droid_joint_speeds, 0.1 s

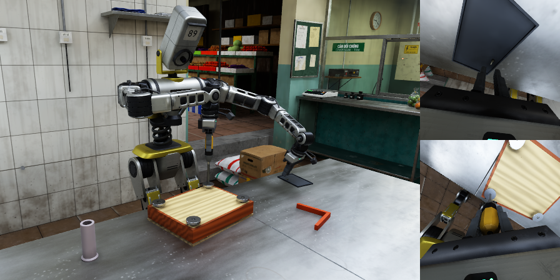R joints 89 23 -86 113 -89 94 44, 353 -34 229, 0 0 -100, 71 -71 0, 31. L joints 65 54 -88 64 -89 90 16, 401 416 36, -40 -4 -91, 12 -99 0, 18. Torso joints 427. Base. Camera 1338 -854 587, -74 62 -25, 64 77 2

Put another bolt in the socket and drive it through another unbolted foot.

[-0.01, 0.00, -0.01, 0.00, -0.02, -0.01, 0.00, 1.00, 0.00, 0.00, 0.00, 0.00, 0.00, 0.00, 0.00, 0.84, 0.000, 0.000, 0.000, 0.00]
